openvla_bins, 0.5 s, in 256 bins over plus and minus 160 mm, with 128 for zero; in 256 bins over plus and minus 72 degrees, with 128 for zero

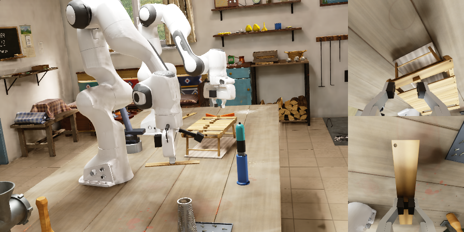R -5 139 1313, 9 97 21, -8 21 -97, 7. L 232 -55 2049, 5 99 15, 62 9 -78, 36. Camera 579, -9 -97 -22

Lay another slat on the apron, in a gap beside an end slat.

175 98 200 129 132 129 0 150 111 186 123 76 123 114
